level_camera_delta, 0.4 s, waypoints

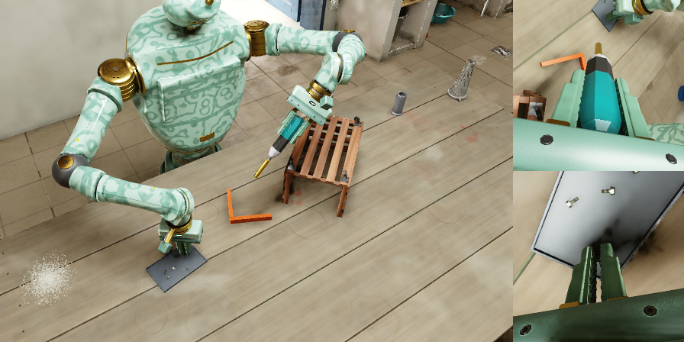R -200 1016 664, 0 100 0, -100 0 9, 7. L 86 715 826, -57 75 -35, -82 -47 32, 29. Base. Camera 1038, 0 72 70, 100 -1 0

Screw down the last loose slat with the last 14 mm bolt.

R496507489500500500501 L500499500500500500471 B500500500
